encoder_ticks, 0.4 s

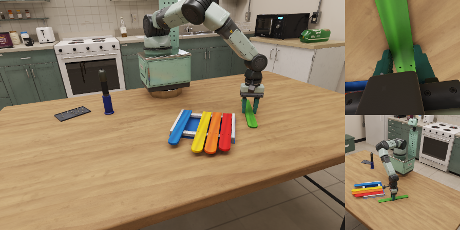R joints -8 74 42 88 -65 46 -72, 434 274 15, 0 0 -100, 50 87 0, 39. Camera 1168 -337 431, -86 28 -43, 32 95 -4
1957,2889,2527,3048,1309,2568,1234,39

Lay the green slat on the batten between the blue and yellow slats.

1962,2880,2531,3055,1313,2571,1231,0
